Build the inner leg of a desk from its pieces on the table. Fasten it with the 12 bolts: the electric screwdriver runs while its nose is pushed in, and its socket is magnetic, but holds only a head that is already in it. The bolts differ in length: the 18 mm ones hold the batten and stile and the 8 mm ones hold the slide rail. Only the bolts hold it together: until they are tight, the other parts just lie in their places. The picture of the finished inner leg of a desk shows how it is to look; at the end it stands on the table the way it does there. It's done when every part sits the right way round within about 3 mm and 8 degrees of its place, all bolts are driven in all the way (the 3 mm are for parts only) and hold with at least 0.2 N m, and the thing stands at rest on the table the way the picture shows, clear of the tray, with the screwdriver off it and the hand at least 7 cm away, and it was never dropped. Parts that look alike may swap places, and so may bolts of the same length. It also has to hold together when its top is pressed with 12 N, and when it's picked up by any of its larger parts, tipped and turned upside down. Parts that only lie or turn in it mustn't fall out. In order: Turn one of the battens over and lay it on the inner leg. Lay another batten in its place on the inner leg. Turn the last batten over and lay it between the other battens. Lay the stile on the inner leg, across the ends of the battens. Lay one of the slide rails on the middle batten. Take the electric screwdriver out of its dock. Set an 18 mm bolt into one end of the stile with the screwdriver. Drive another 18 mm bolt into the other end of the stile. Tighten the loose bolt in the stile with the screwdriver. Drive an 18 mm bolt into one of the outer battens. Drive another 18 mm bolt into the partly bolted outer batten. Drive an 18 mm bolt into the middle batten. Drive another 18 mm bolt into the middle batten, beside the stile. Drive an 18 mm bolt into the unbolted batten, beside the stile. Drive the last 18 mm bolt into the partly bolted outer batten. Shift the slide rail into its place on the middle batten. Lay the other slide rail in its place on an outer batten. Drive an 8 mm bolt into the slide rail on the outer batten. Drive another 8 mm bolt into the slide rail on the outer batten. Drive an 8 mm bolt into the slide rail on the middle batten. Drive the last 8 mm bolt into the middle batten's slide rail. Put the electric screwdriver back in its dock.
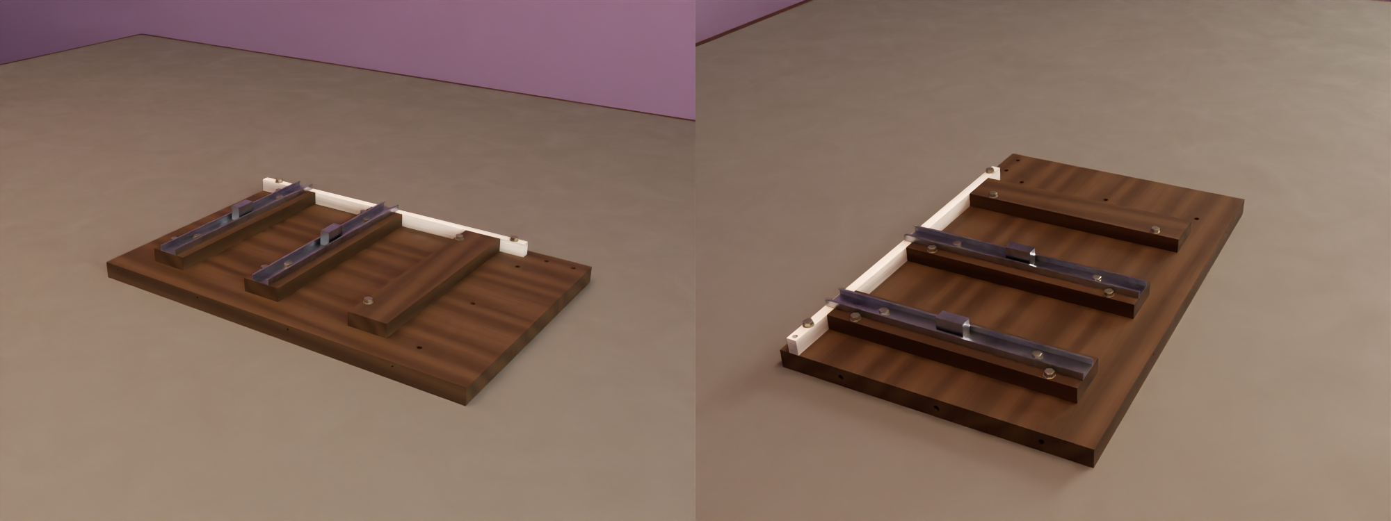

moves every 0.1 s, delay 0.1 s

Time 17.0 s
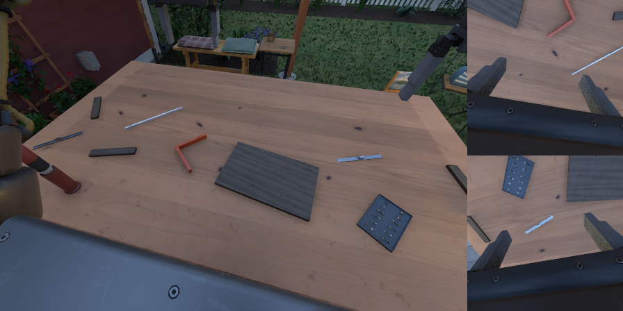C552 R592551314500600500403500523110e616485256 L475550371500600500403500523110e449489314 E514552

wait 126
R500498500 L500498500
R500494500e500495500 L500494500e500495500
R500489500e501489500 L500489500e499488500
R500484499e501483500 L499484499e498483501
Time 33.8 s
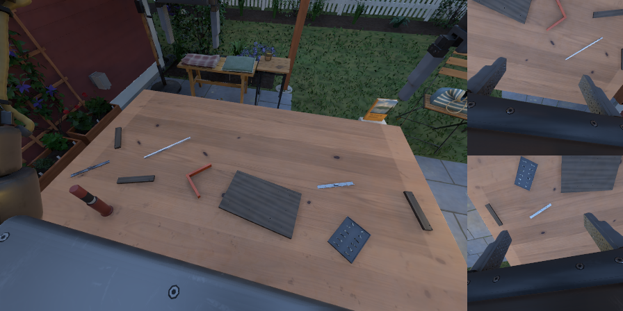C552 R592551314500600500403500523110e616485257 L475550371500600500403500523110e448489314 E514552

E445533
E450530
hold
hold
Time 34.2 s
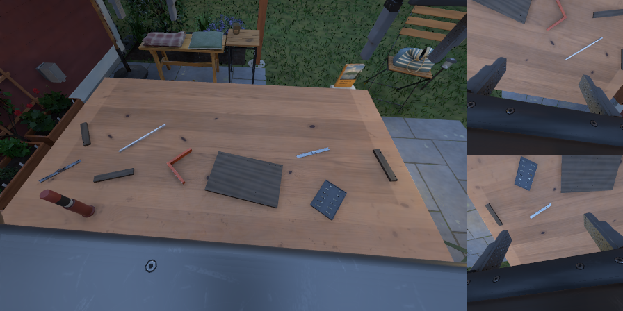C558 R574549330500600500400500504110e609482279 L448547365500600500400500504110e433486304 E503558

hold
hold
hold
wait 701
B504500502
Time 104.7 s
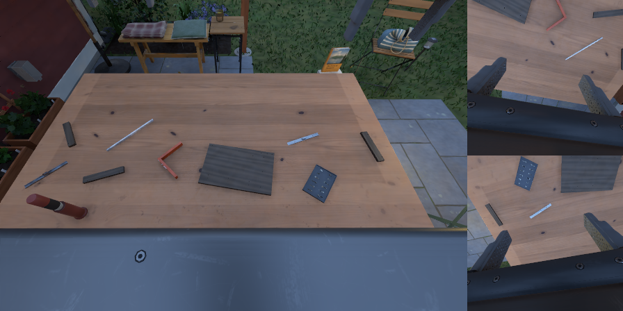C560 R569548334500600500400500499110e606482284 L442547363500600500400500499110e430485301 E500560

R498500501 L497500498 B516500507
R494500505500499500500 L492501498500499500500 B531500513
R490502512499497500500 L488503502499498500500 B543501518
R489503514 L487506505499497500500 B549501521
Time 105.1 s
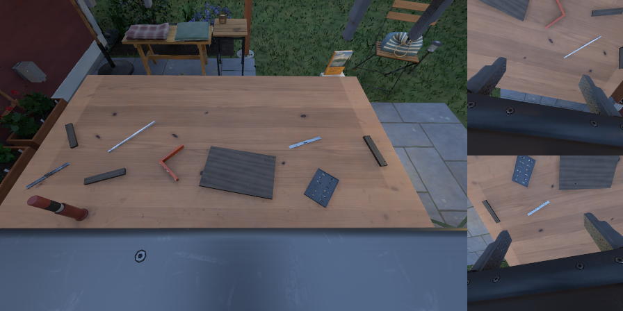C560 R568548335500600501400500499110e604482288 L440545362499600501400499499110e427485303 E500560

R491502510499498500500 L489504503 B549501520
R496500501500499500500 L496500499 B541501517
R503498492501501500500 L504496494 B528500512
R508497487 L510495494501502500500 B512500504
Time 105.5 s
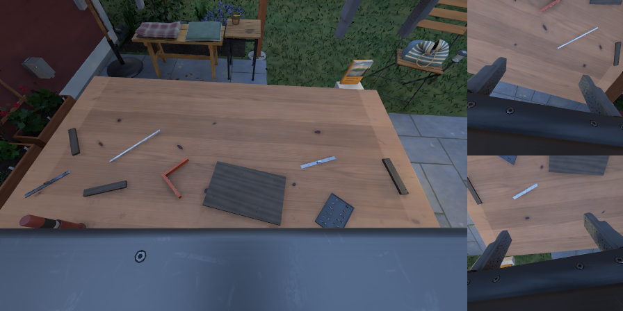C560 R565549336500600499400500496110e603481284 L437548360500600499400500496110e425485296 E500560

R512496484501502500500 L514495494501503500500
R511496484501502500500 L513495493
R506498492 L507498497
R500502502500501500500
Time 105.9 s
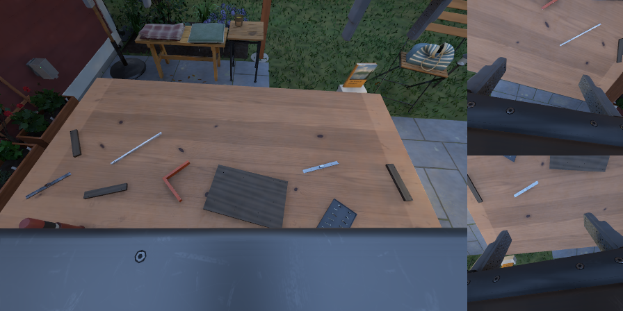C560 R568548334500600500400500499110e605482285 L441546362500600500400500499110e428485301 E500560

R498503508 L498505509
hold
R501499498 L501499499500501500500
hold
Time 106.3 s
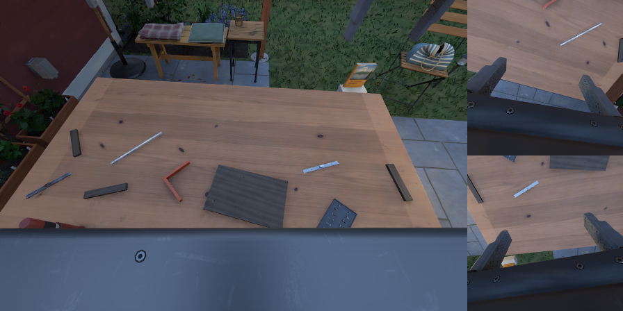C560 R569548334500600499400500499110e606482283 L441547363500600500400500498110e429486299 E500560

L502497495
L500500500
hold
hold
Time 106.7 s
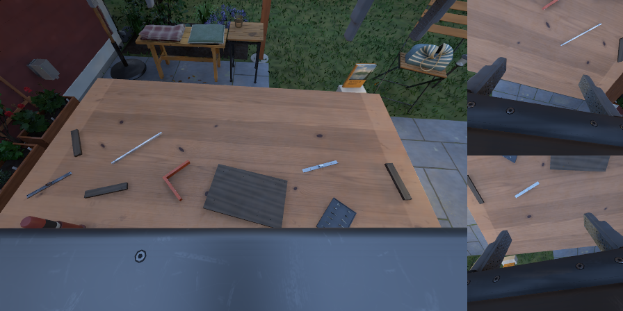C560 R569548334500600500400500499110e606482285 L441546363500600500400500499110e429486302 E500560

hold
hold
hold
hold
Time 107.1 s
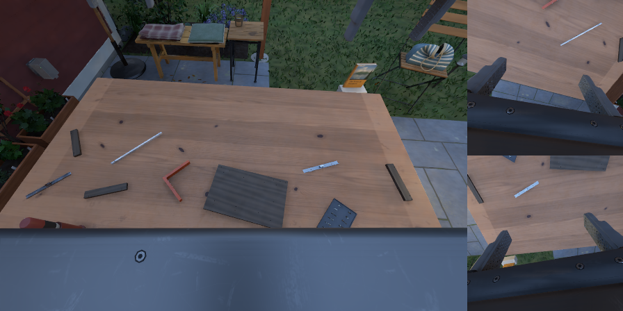C560 R569548334500600500400500499110e606482284 L441547363500600500400500499110e429486301 E500560

hold
hold
hold
hold
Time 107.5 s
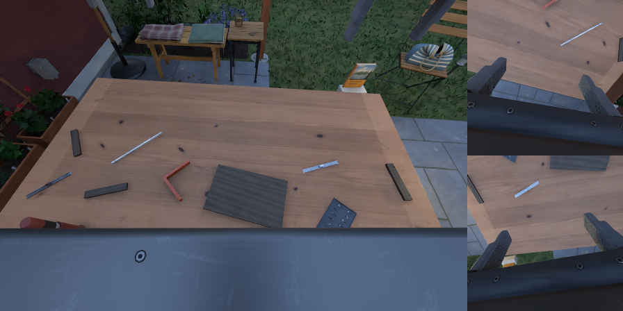C560 R569548334500600500400500499110e606482284 L441547363500600500400500499110e429486301 E500560

hold
hold
hold
hold
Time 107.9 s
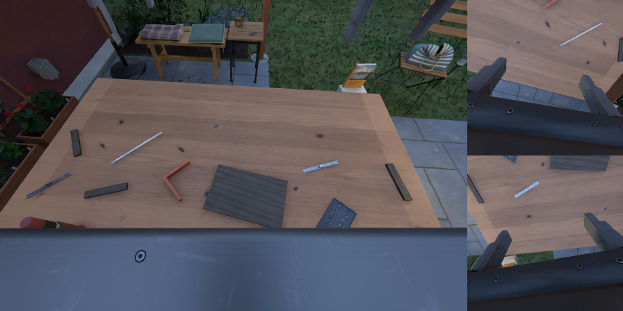C560 R569548334500600500400500499110e606482285 L441547363500600500400500499110e429486301 E500560

hold
hold
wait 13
R503503501e501499498
R508507503500500500497e502498496
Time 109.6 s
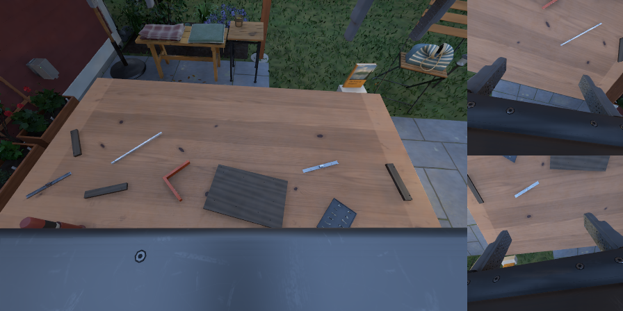C560 R569548334500600500400500499110e606482285 L441547363500600500400500499110e429486301 E500560

R516515505e506500494
R525523506500500500494e512504496
R532529508
R536532508500500500497
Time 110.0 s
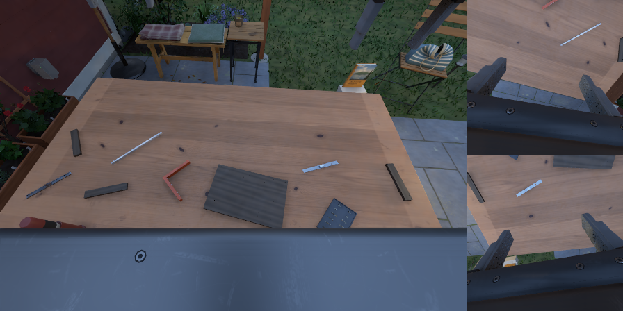C560 R575554336501600500400501499104e609482283 L441547363500600500400500499110e429486301 E500560

R538534508
R537534508500499500497e522520502
R536534506
R535534503501500500497
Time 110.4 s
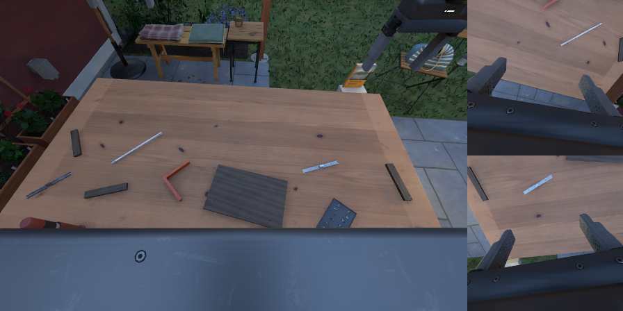C560 R591569340500600499400500499098e619491285 L441547363500600500400500499110e429486301 E500560

R536535501
R537534499500500500497
R537535498e525529498
R535536497501499499497
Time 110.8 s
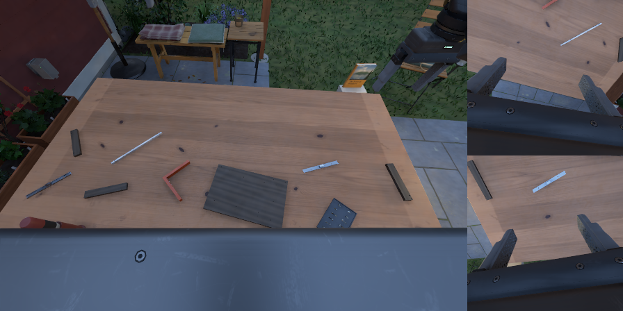C560 R607584341500600499400500498092e629501285 L441547363500600500400500499110e429486301 E500560

R535537495e525532494
R535536492500500500496
R536538490500500500500
R535538490500500499497e521534490
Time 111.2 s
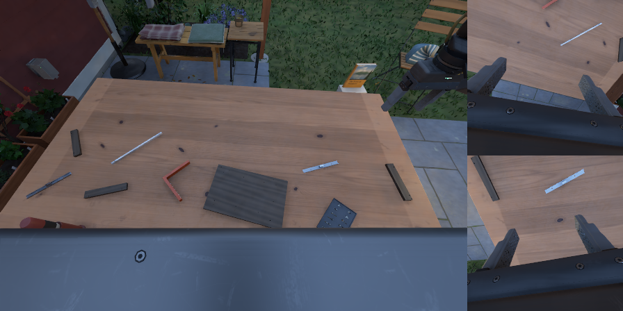C560 R622600339500600499400500497085e639514282 L441547363500600500400500499110e429486301 E500560

R534538490e521539489
R534538490500500500497
R534537490e515530488
R534536488501499500497
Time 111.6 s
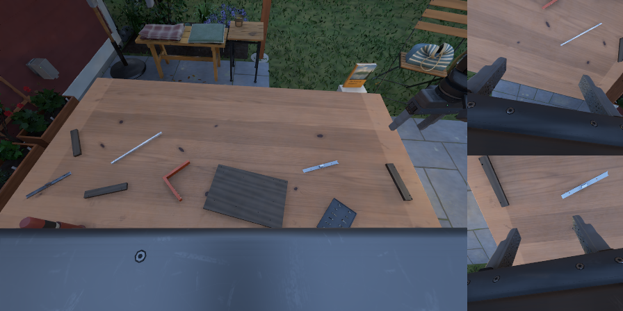C560 R637616335500600499400500497079e647529278 L441547363500600500400500499110e429486301 E500560

R532536486e512528486
R531536484500500499497
R531536482500500499500e509527486
R529535481500499500497 Le500499500
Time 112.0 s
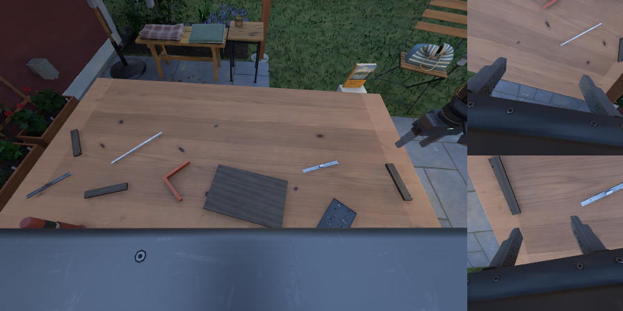C560 R652632329500600499400500496073e653540273 L441547363500600500400500499110e429486301 E500560

R529535478e508525483
R529534477501500500497 Le498499500
R529533474e507522482
R528530475 Le495496501
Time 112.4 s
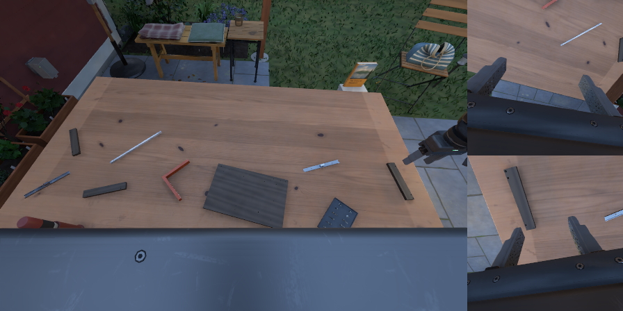C560 R664647320499600499400499496067e656549267 L441546363500600500400500499110e430485301 E500560

R526531472e504517486
R522527477501499499497
R517523480500499499507
R511514489
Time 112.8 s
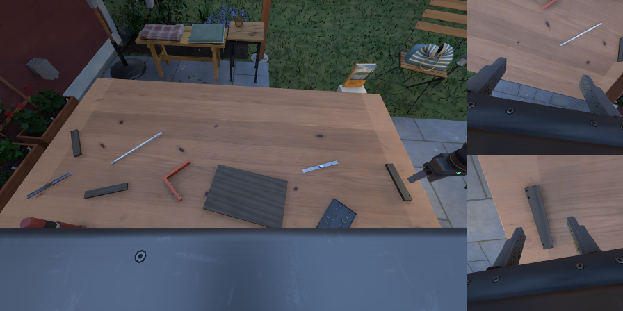C560 R675661309500600500400500495064e658557261 L441547363500600500400500499110e429486301 E500560

R506507494
hold
R500500499
hold
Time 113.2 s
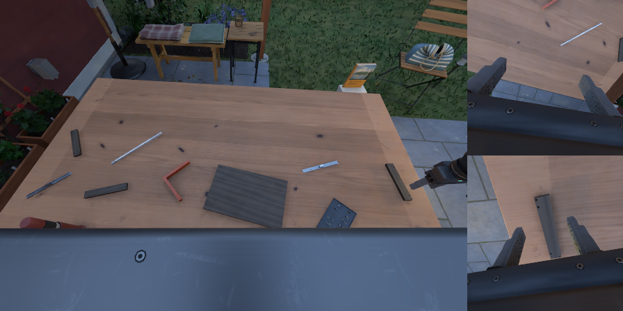C560 R679665306500600500400500495064e658559261 L441547363500600500400500499110e429486301 E500560

R500500500
hold
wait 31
R500503501500500500497
R499508502
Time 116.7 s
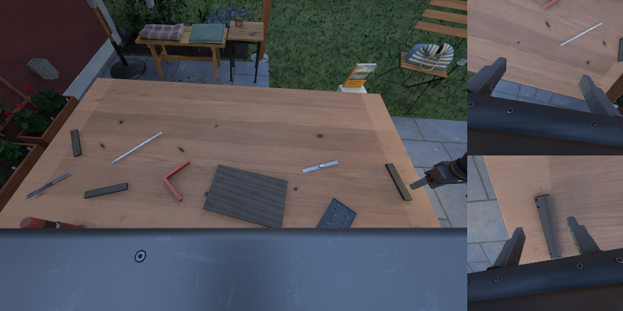C560 R679666306500600500400500495064e658559261 L441547363500600500400500499110e429486301 E500560

R499517504500501500487
R499528508
R500534509501500500495
R501533507
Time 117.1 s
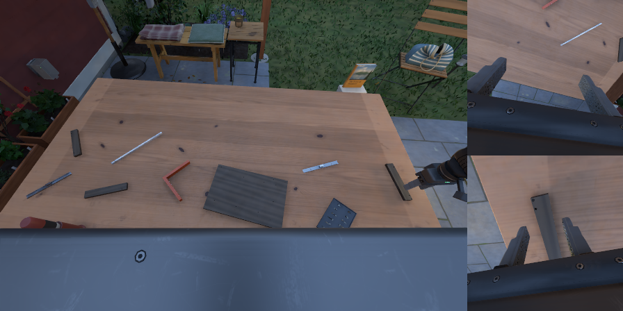C560 R678675308500600499400500496046e655563266 L441547363500600500400500499110e429486301 E500560

R501527504
R500517501
R500508499
hold
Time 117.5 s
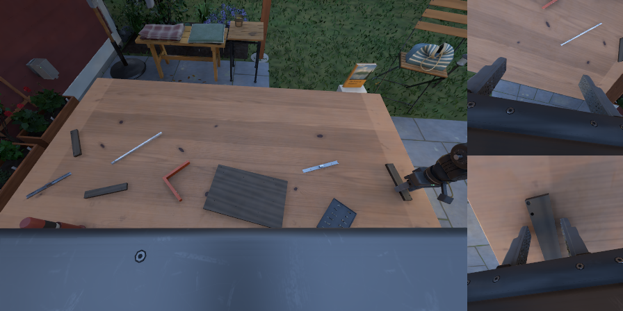C560 R678685310499600500400499495046e651571272 L441547363500600500400500499110e429486301 E500560

R500500500
R500500500500500500471
R500500500
hold
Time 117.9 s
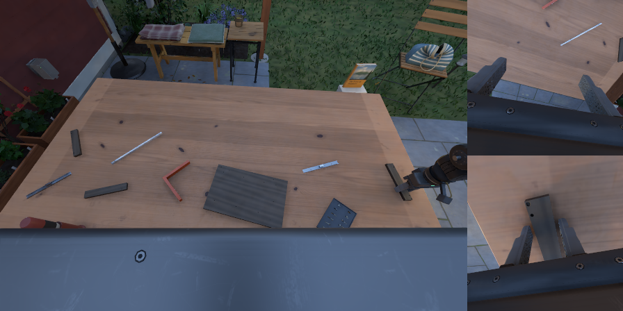C560 R679685310500600500400500495033e651572272 L441547363500600500400500499110e429486301 E500560

hold
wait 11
R500499500
R500494500 L502506498500505498500
R499488500 L506513497500510495496e477500496
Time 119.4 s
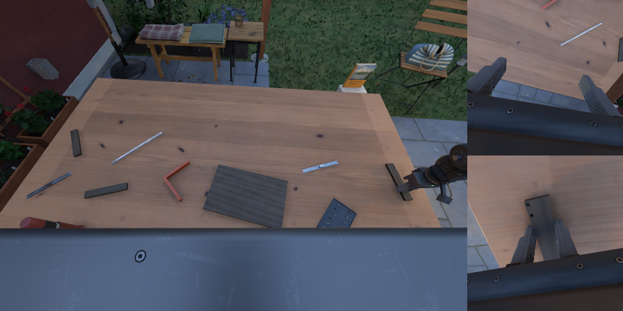C560 R679685310500600500400500495029e651572272 L442547363500600500400500500110e429486301 E500560

R498477500 L507517495501513493500
R495466500500500501500 L507518494501515492493e469502494
R482466501500501505500 L510523492502520490500
R465475502499501509500 L513529491504524487497
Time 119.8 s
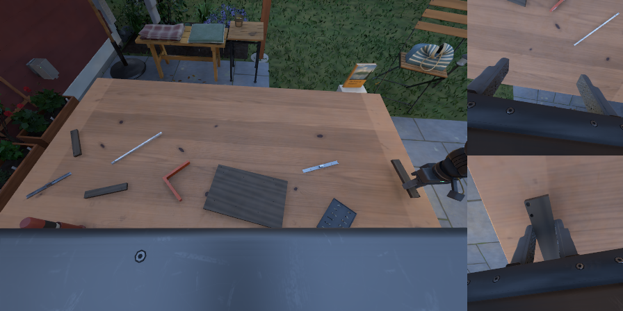C560 R677674310499600501400499496029e654565268 L445555361510599500403510521103e418487300 E500560

R453486502499500512500 L516533491506527485500
R447492503500500513500 L517533491507527486497e459524501
R446495502500500514500 L517533490508527486500
R447496501500500514500 L518532489509526486496
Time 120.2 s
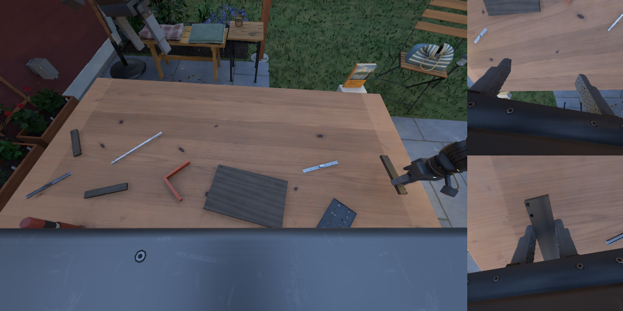C560 R657668311482598500402482496029e657561263 L453569357530596501422524558097e400495300 E500560

R447496500500500514500e500498500 L517532490511526485500
R446495501500500514500 L517532490512525485497
R445495502500501514500 L516533490513524486500
R445495501499501514500 L517534490515524486497
